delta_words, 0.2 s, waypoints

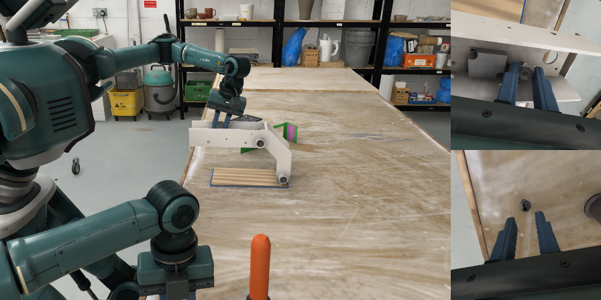R -74 492 465, 0 100 0, 98 0 18, 26. L -21 405 1111, -26 96 9, -96 -27 3, 19. Base. Camera 560, 0 39 92, 100 0 0

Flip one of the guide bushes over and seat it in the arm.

R right 0 L left 1 down 2 away 1 tipaway 0 close 19 B500500500
